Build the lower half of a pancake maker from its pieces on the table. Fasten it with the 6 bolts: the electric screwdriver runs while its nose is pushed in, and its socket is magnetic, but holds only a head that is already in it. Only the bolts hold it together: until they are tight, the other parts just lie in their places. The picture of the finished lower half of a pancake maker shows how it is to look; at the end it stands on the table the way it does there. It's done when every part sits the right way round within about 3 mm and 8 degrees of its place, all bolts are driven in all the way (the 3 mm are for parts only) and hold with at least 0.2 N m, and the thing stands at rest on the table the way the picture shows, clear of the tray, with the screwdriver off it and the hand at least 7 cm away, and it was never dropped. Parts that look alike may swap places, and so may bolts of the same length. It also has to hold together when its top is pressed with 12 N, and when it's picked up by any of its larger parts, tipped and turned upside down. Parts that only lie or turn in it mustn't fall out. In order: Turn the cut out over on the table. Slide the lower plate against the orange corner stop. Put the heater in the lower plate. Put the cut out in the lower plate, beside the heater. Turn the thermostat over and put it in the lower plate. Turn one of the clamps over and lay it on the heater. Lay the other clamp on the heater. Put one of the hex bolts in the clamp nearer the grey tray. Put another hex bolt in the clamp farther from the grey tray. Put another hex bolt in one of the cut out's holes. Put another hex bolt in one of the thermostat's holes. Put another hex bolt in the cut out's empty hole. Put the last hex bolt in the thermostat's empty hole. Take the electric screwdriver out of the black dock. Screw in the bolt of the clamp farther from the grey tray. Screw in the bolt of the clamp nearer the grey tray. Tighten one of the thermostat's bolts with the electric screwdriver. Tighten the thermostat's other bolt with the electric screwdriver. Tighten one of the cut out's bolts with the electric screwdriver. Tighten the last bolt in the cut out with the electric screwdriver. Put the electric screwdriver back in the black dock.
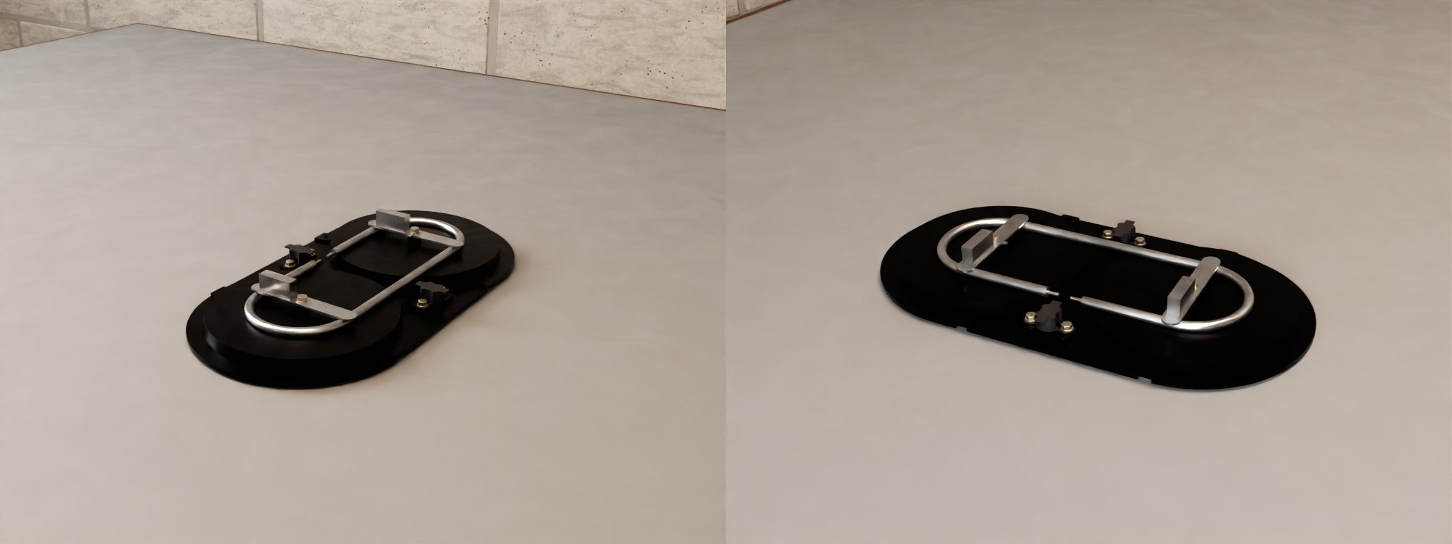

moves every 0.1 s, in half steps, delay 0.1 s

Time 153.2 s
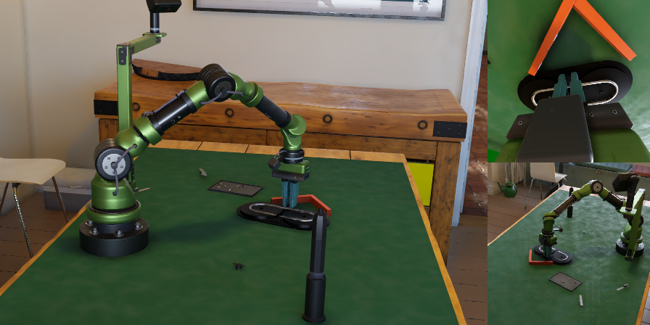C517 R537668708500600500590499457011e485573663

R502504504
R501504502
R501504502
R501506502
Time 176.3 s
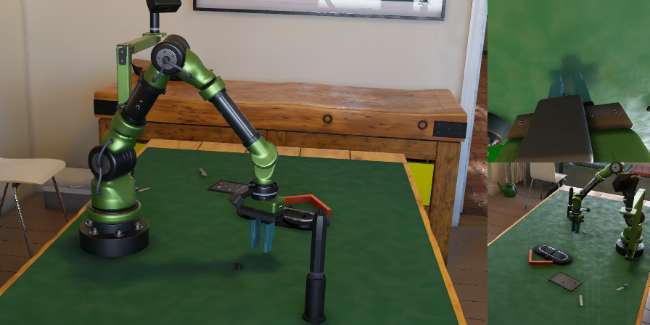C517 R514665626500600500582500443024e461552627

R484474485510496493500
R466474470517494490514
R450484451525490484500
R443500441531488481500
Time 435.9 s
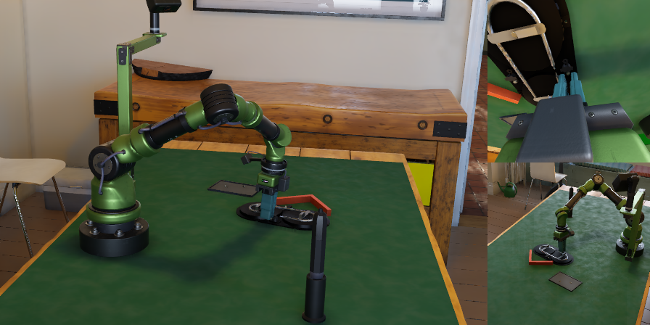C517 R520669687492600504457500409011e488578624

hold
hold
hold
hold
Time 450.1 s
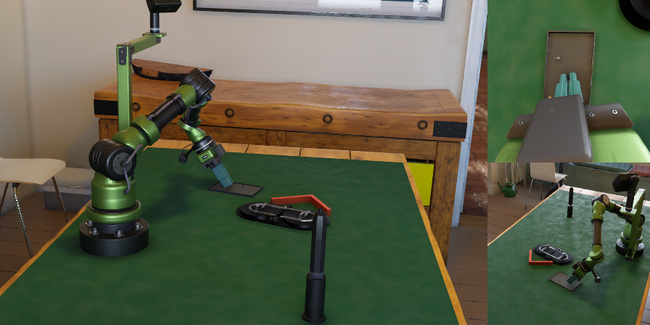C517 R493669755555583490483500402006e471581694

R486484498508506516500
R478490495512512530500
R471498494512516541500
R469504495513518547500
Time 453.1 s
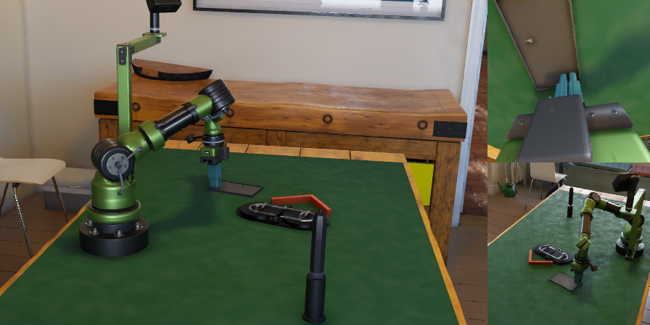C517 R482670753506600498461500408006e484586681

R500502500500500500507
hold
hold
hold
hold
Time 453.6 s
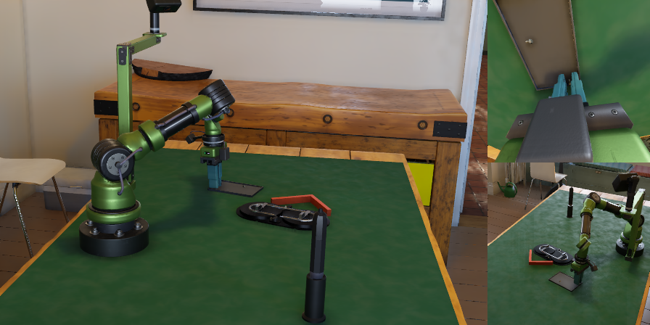C517 R482670753506600498461500408013e484586681

hold
hold
hold
hold
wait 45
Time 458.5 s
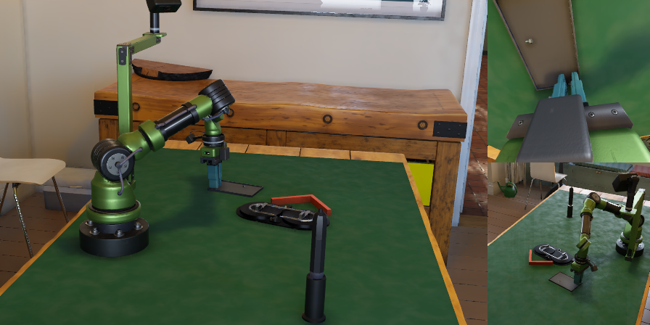C517 R482670753506600498461500408013e484586681

hold
hold
hold
hold
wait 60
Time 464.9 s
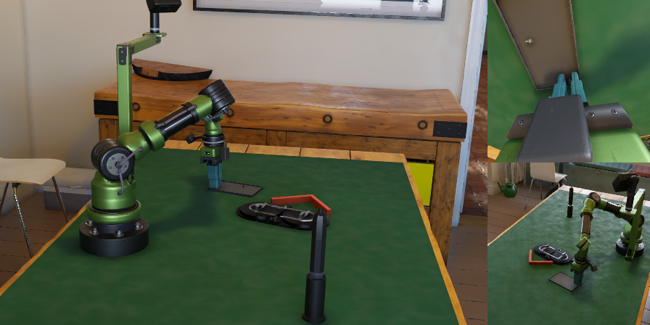C517 R482670753506600498461500408013e484586681

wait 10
R500498500498500496500
R500494500496500491500
R500492500491500482500
R504494498487500468500
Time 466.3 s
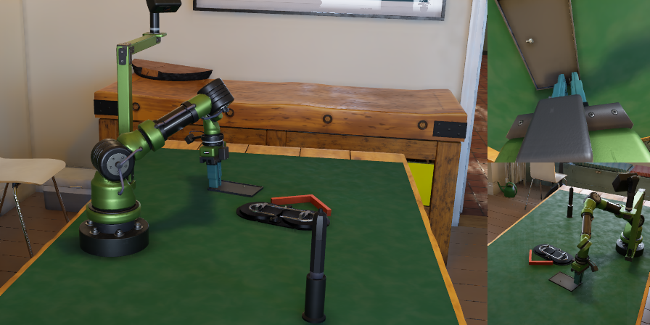C517 R482669753509600497462500408013e483585682

R502496499483500459500
R501498497483500459500
R502500499487500468500
R501504497492502484500
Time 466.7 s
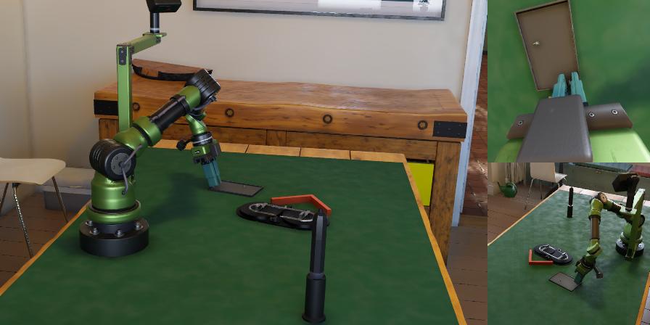C517 R483669753534593486462500408013e473581692

R502506499
hold
R500502500500498500487
hold
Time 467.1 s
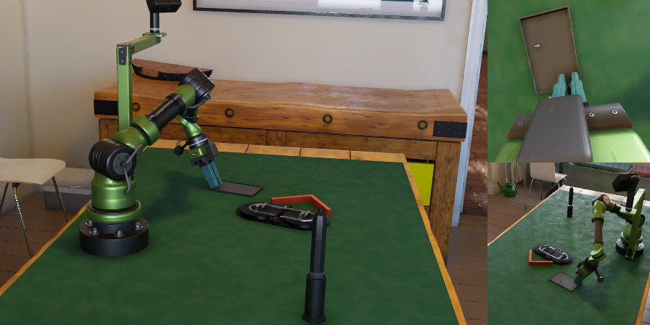C517 R483669753540590483461500408013e471581695

hold
hold
hold
hold
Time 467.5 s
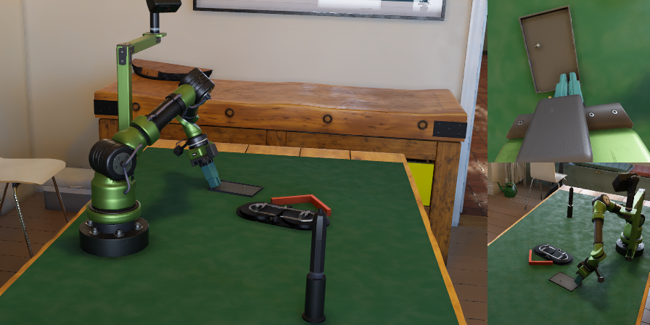C517 R483669753541590483461500408006e471581695

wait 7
R500498500
R501496502
R501492502503500507500e514502487
R500490500509500518500
R500496500515498531500
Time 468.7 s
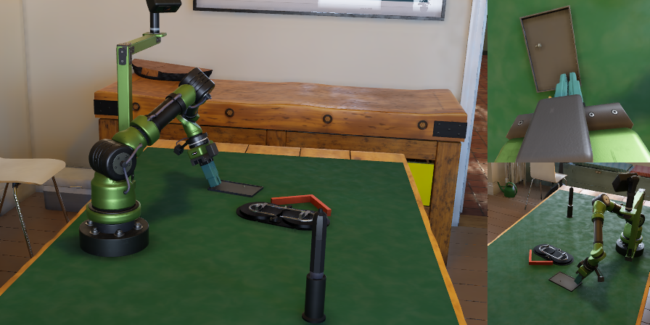C517 R483669753539591484461500408006e472581694

R498502501520496542500
R500506500522498547500
R498506501521498545500
R499506503516498534500
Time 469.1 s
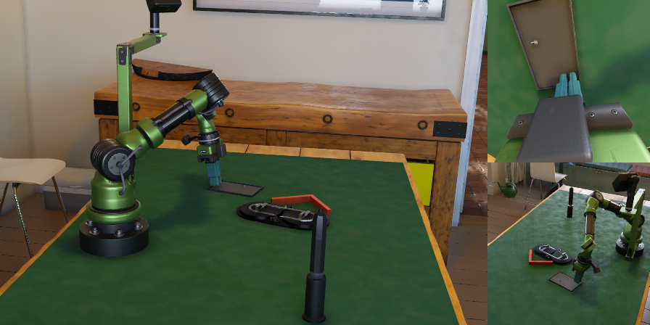C517 R483669753513599497463501407006e482583683

R501506502510498522500
R500504500
hold
R500500500500500500500
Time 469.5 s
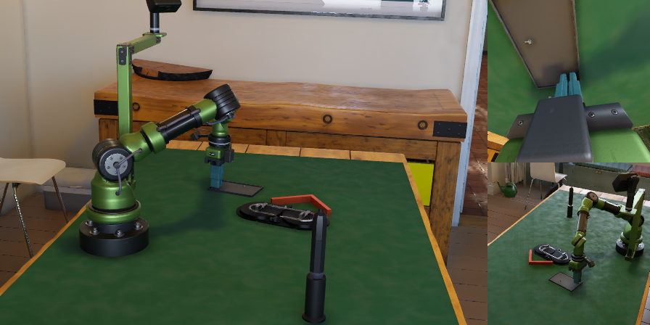C517 R483670753494600505464502407006e488588676

hold
hold
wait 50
R500502500
R498504501e505508497
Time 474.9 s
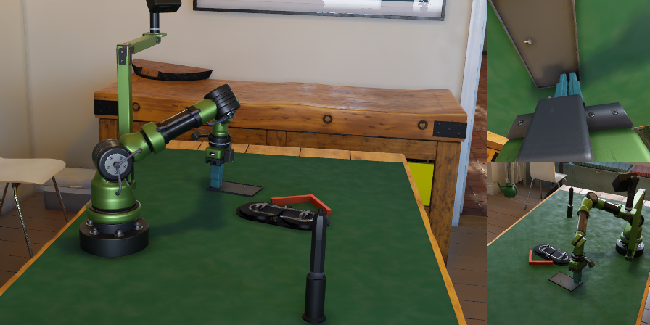C517 R483670753494600505464502407006e488588676

R498506501
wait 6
R498500501
hold
hold
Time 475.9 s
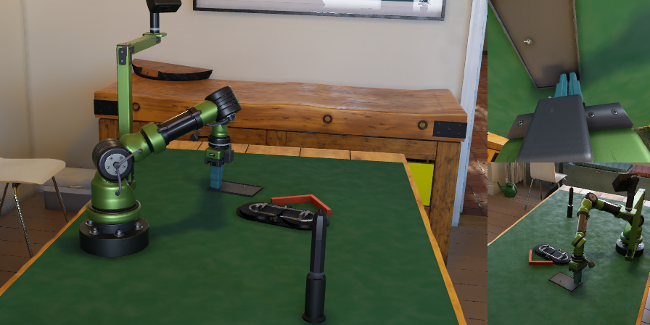C517 R482670753494600505464502407006e489589676

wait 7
R498500501500500500514
R498500501500500500506
hold
hold
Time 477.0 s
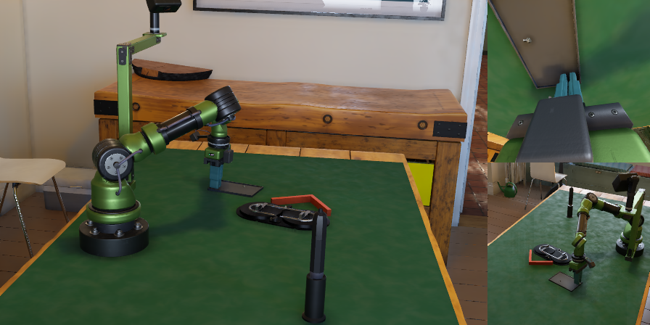C517 R482670753494600505464502407006e489589677

hold
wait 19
R502500499497500493500
R502498499493500481500
R500496500489502472500
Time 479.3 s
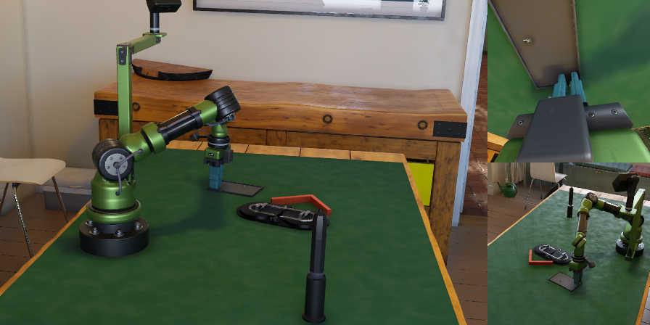C517 R482670753496600504464502407012e488588677

R500496500485502467500
R500496500482502462500
R502496499480502458500
R500496500480502458500
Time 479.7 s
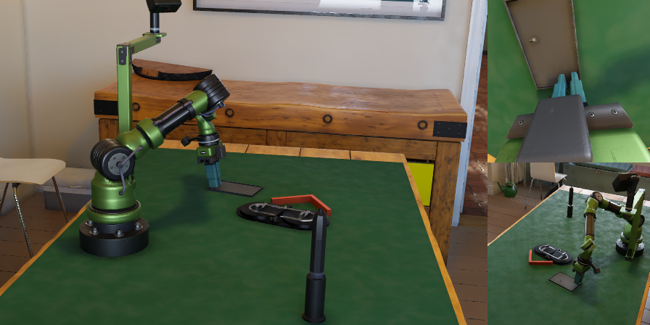C517 R482669753520598494463502407012e479583686

R500496500481502456500e441500559
R498496501481502456500
R496496502481502456500e447522556
R496494502480502458500e458534551
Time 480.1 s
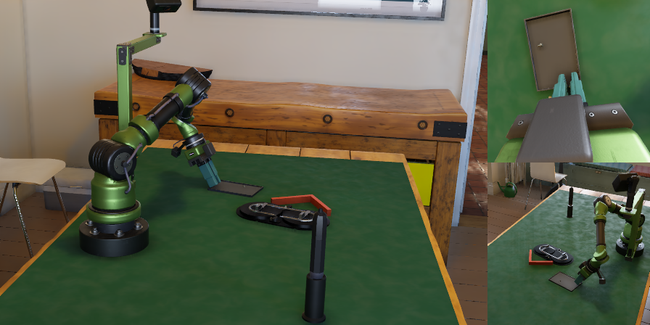C517 R482669753549585480462501407012e467582698

R498496501482502462500e469542543
R498498501486502465500e487552533
R496498500488502470500e502558523
R497498499491502482500e506542513
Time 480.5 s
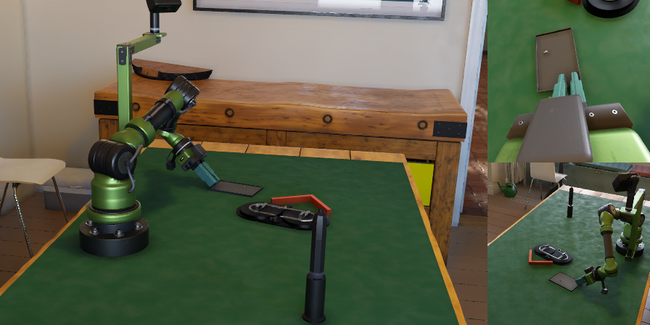C517 R482668754571564470461500408012e460590707

R500498500497500493488
hold
R500500500
hold
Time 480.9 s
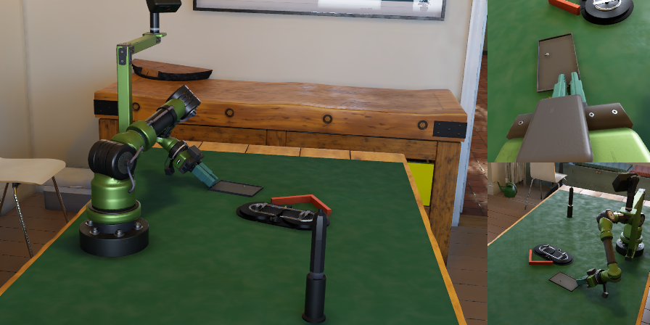C517 R481667754576557468460500408011e461596709

hold
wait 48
R500496500
R500488500
R504476498
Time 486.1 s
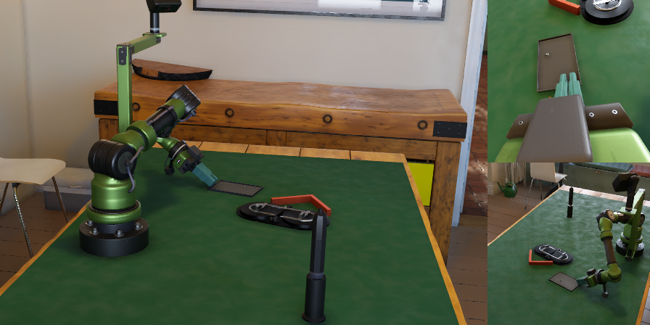C517 R481667754576557468461500408006e461595709

R507468497501500502500
R518466487503500505500
R529468477505502511500
R548476462509502518500e565470436
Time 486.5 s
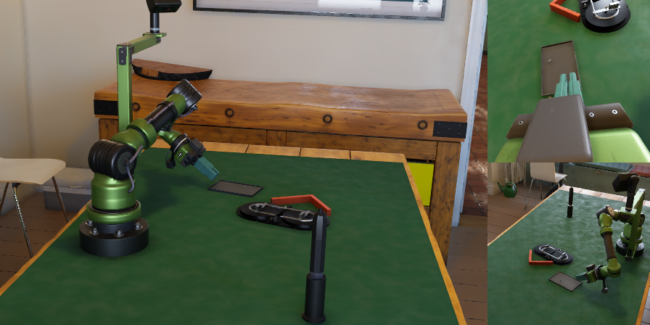C517 R483661752575559468461500408006e462590706

R563486446510502526500
R578496435514502529500
R583502432515502531500
R587506430515502533500e578502379
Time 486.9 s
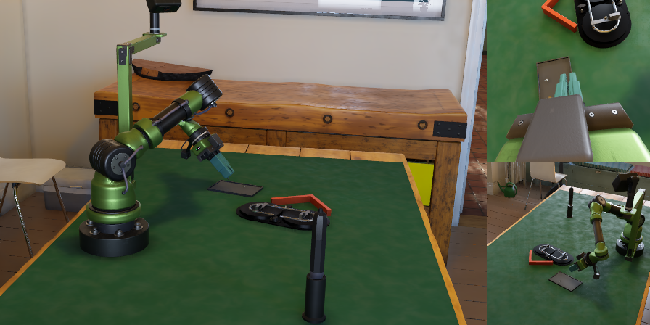C517 R496658742563573473460501409006e478584689

R587504430515500533500
R588504430515500531500
R588502430515502531500e539520391
R587502430513502532500
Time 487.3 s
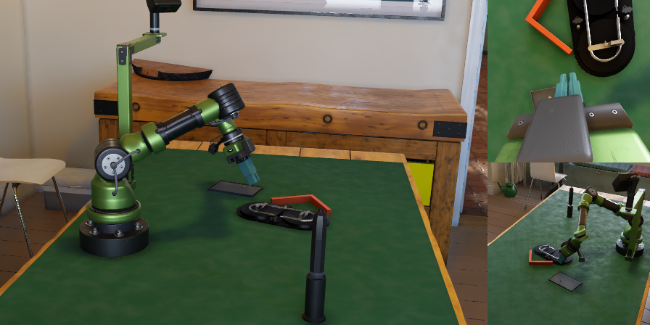C517 R515659727544588481459501409006e492585664

R586502433513502532500
R581504437514502529500e515532433
R576508440513502527500
R559516452510502522500
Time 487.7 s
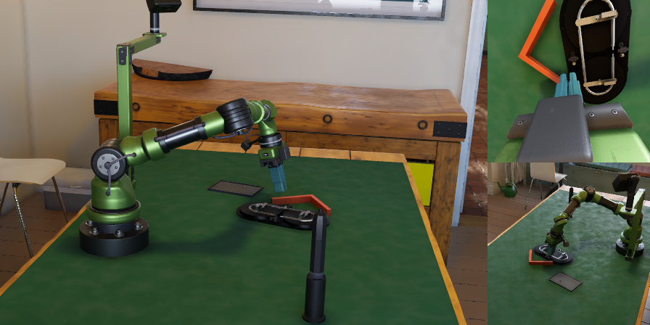C517 R533659713522597490458500409006e497591645

R541522465508500516500
R524526480504500509500
R512524492502500504500
R504518500
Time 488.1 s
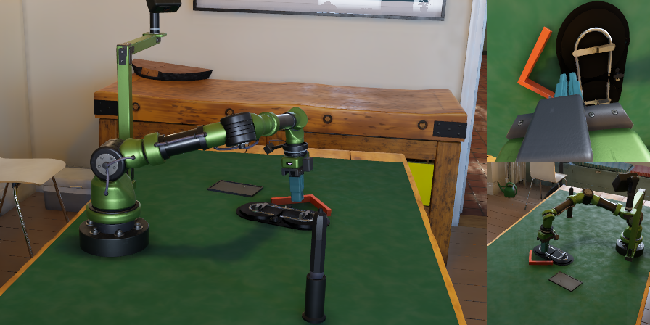C517 R542663705508600496457500410006e499597640

R501512502
hold
hold
R500500500
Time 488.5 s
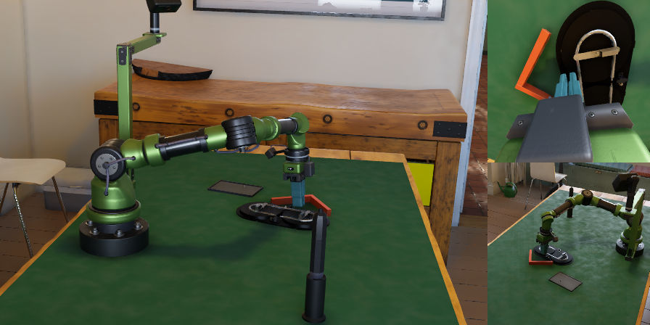C517 R543666705508600496457500410006e499598641

hold
hold
R500500500501500502500
hold
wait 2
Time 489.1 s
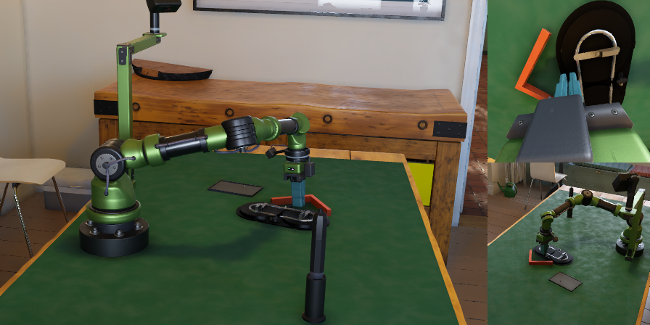C517 R543666705507600497457500410006e499599641

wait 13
R500502500
R497504499
R496506500
R498506501
R500506500
R500506500
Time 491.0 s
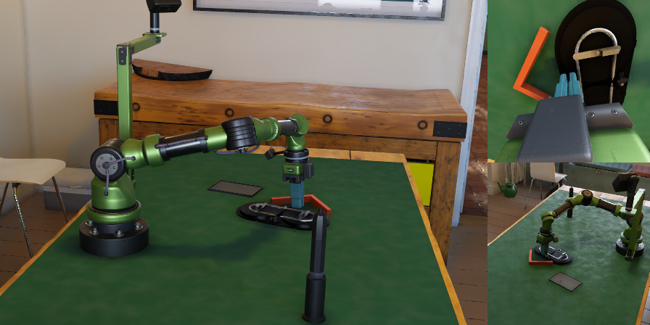C517 R542667705507600497457500410006e499599641

R497506499
R498506501
R500504500
hold
